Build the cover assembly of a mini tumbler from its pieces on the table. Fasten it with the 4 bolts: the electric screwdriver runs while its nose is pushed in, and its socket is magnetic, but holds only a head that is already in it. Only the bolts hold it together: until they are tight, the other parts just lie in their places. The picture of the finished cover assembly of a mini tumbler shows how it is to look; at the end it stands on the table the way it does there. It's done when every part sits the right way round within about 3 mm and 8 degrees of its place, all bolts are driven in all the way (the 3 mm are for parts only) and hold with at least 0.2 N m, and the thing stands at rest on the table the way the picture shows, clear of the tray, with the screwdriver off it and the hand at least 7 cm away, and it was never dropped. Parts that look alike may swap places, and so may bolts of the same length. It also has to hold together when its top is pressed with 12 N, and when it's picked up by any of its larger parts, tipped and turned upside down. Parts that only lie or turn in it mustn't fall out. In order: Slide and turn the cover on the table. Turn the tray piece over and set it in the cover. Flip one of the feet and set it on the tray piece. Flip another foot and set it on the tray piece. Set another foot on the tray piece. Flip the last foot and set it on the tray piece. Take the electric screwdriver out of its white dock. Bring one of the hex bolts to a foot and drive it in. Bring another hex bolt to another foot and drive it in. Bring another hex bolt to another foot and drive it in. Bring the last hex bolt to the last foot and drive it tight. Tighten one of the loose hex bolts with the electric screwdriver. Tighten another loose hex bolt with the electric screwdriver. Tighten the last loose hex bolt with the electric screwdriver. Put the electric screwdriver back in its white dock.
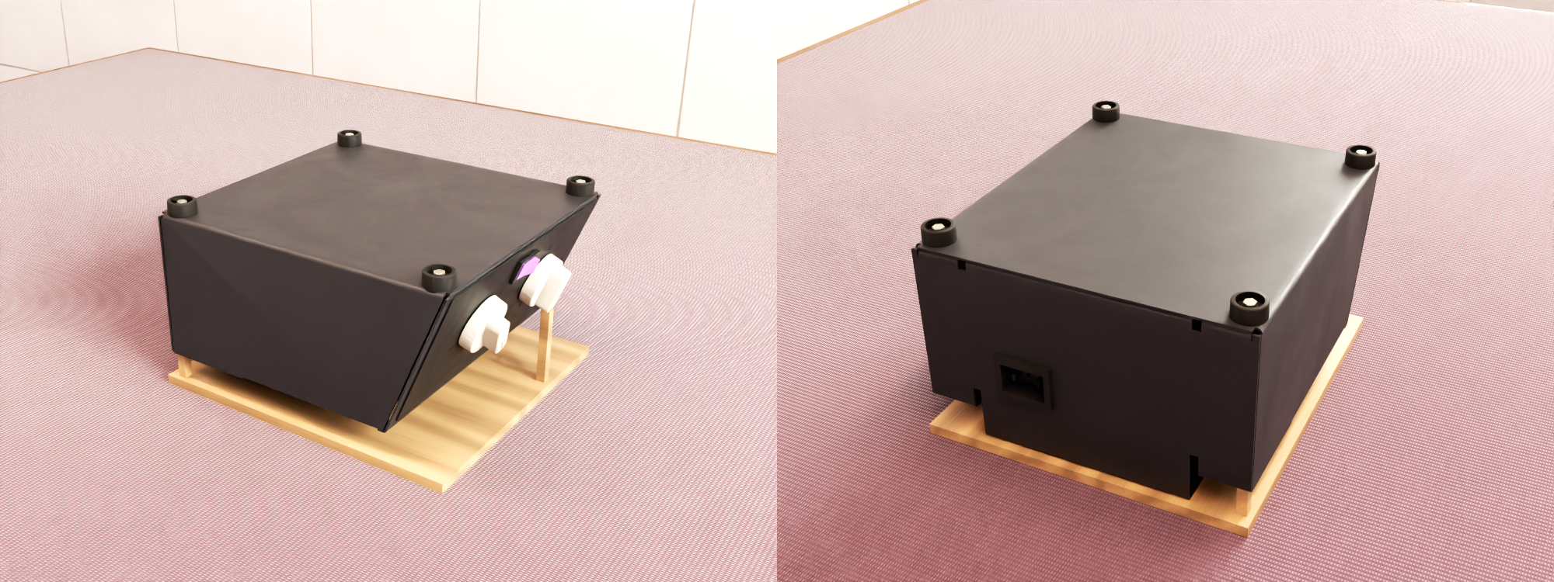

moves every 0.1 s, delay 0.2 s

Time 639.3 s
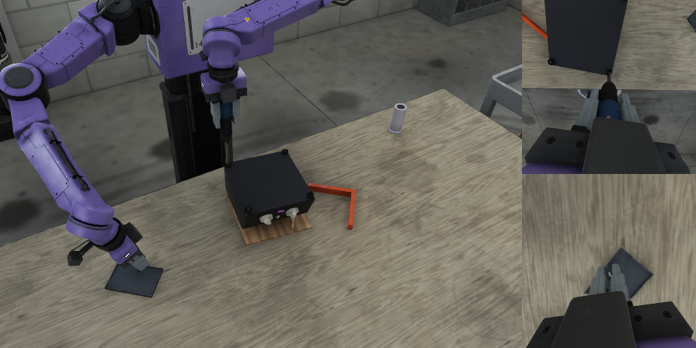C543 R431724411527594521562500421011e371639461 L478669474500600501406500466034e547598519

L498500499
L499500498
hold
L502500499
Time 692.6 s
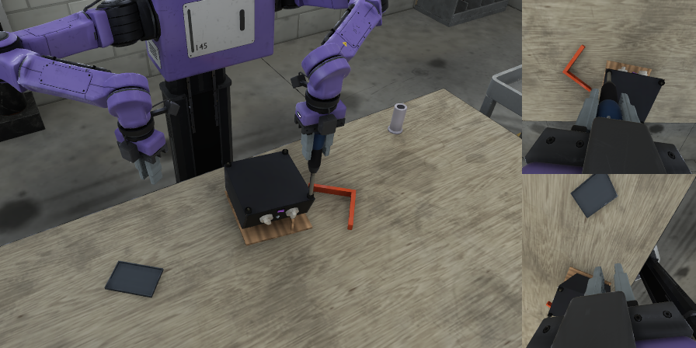C543 R439677433503600503414501552020e362623467 L530670446500600500406500466034e562611524

hold
L500504500
hold
L499503499
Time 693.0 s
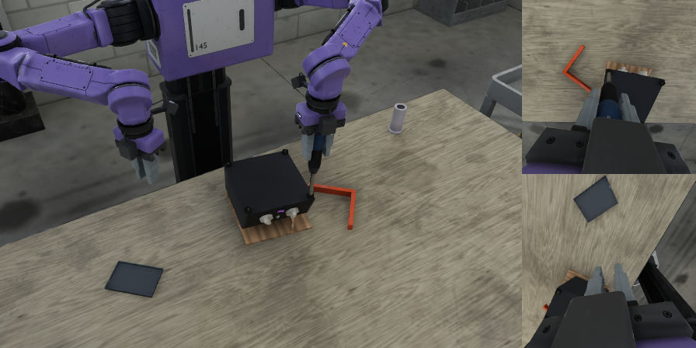C543 R438676433501600500413501550020e362623468 L530670447499600500406500466034e562611524

hold
hold
hold
L500503499
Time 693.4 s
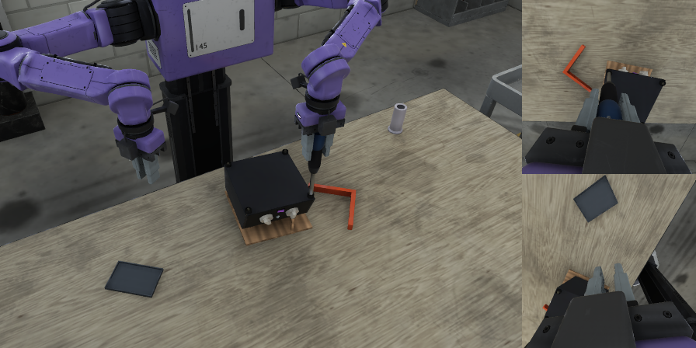C543 R438676433501600500413501550020e362623468 L530670447500600500406500466034e562611524

hold
L500503500
hold
L500503501
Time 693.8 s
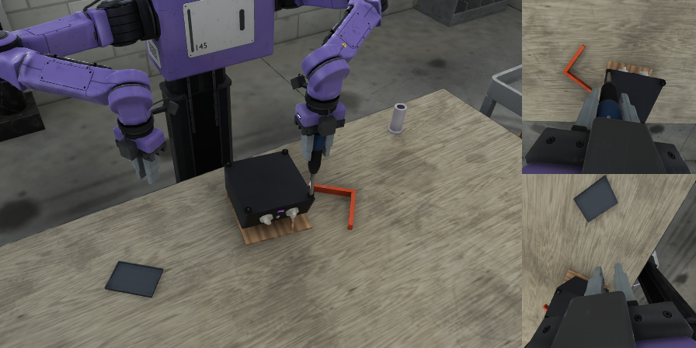C543 R438676433501600500413501550020e362623468 L530670447500600501406500466034e562611524

L499503500
hold
hold
L498503499
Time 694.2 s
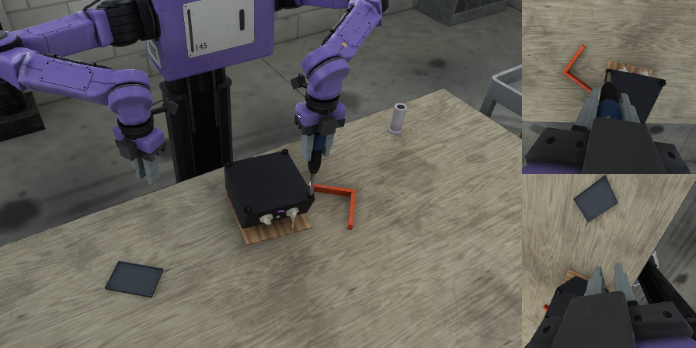C543 R438676433501600500413501550020e362623468 L530671447500600500406500466034e562611524

L499502498
hold
L500502498
hold
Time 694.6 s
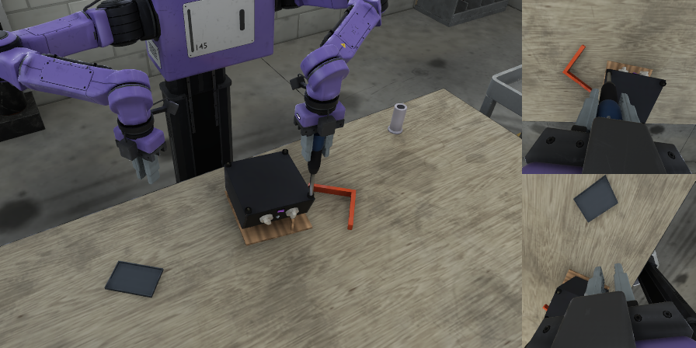C543 R438676433501600500413501550020e362623468 L530671447501600501406501466034e562611524

L500502500
L500501500
L500499500
L500498499
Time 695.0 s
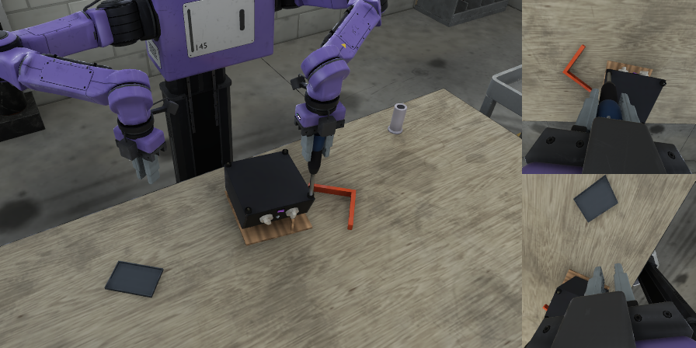C543 R438676433501600500413501550020e362623468 L530671447500600501406500466034e562611524

hold
hold
hold
hold
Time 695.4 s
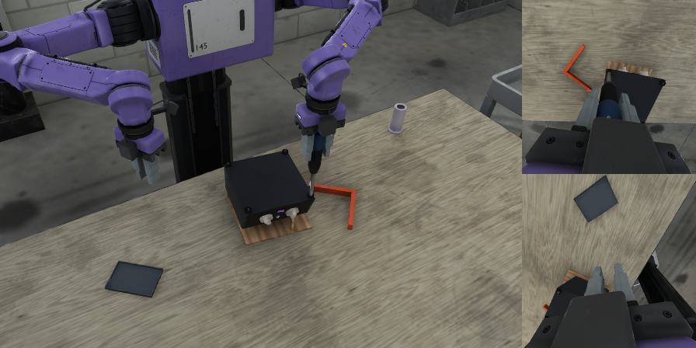C543 R438677432501600500413501550020e362623468 L530670446500600501406500466034e562611524

hold
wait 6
L500500500
L500502500
L500504500
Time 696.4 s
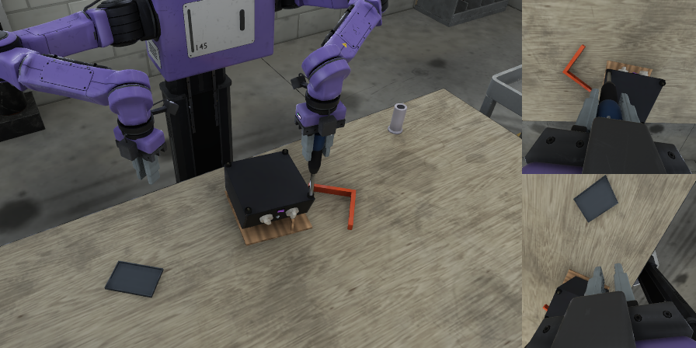C543 R438676432501600500413501550020e362623468 L530670446500600501406500466034e562611524

L500505500
L500506500
hold
hold
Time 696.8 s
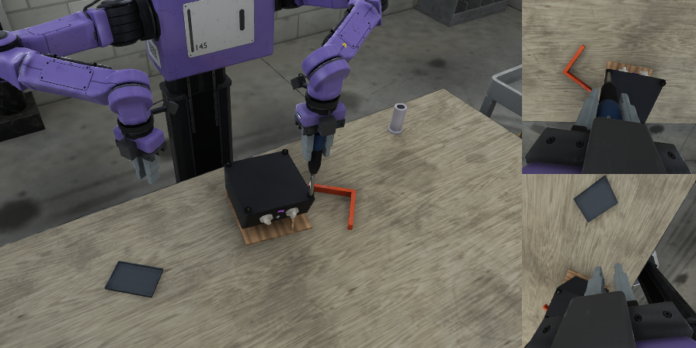C543 R438676433501600500413501550020e362623468 L530671447500600500406500466034e562611524

hold
hold
hold
L500504500
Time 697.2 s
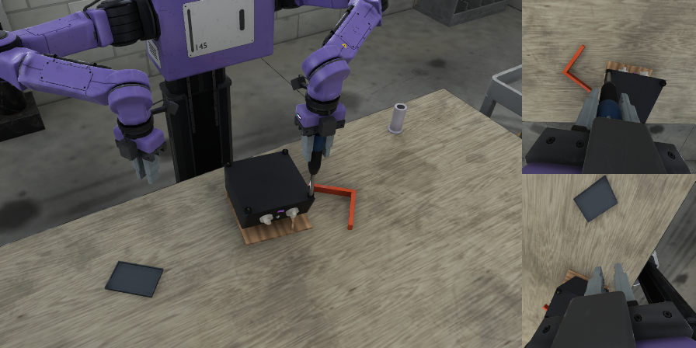C543 R438676433501600500413501550020e362623468 L530671447500600500406500466034e562611524

hold
L500505500
hold
L500505499
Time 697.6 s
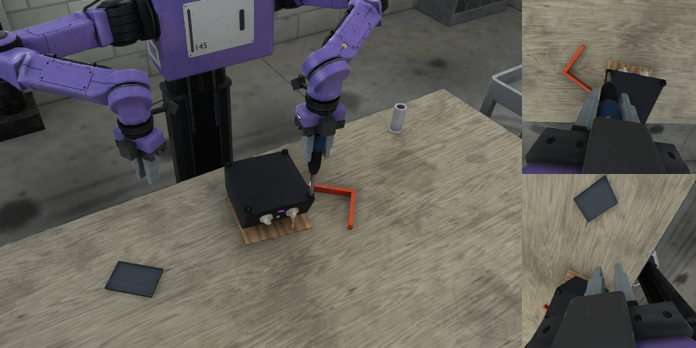C543 R438676433501600500413501550020e362623468 L530671447500600500406500466034e562611524

hold
hold
hold
hold
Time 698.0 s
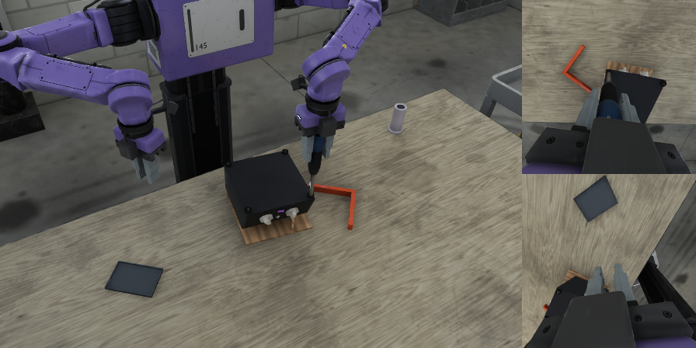C543 R438676433501600500413501550020e362623468 L530671447500600500406500466034e562611524

L500504500
hold
hold
L499504499
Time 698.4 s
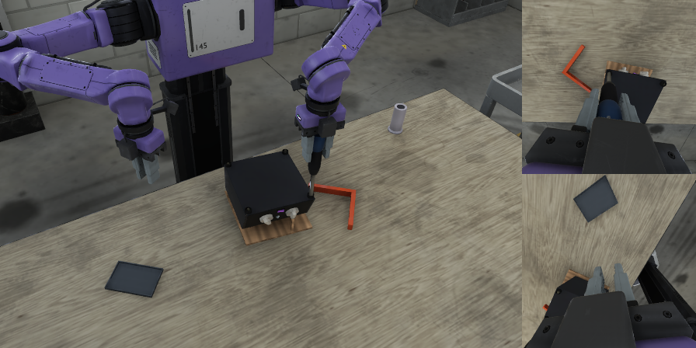C543 R438676433501600500413501550020e362623468 L530671447500600500406500466034e562611524

L499505499e501506499
hold
hold
hold
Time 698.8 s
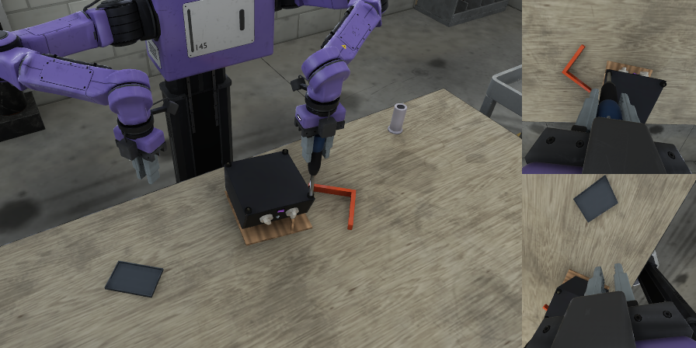C543 R438676433501600500413501550020e362623468 L530672447500600500406500465034e562611524

L500504500
hold
hold
hold
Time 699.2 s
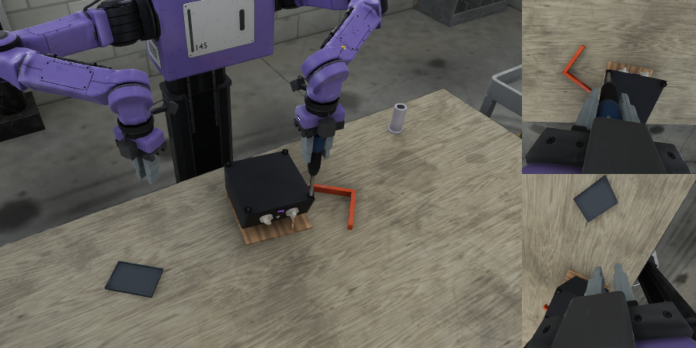C543 R438676433501600500413501550020e362623468 L530672447500600500406500466034e562612524

hold
hold
hold
hold
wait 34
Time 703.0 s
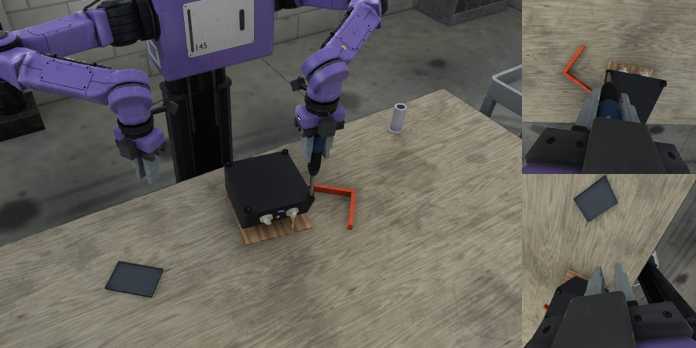C543 R438676433501600500413501550020e362623468 L530672447500600500406500466034e562612524

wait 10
L500503500
L500502500
L500499500
L499496500
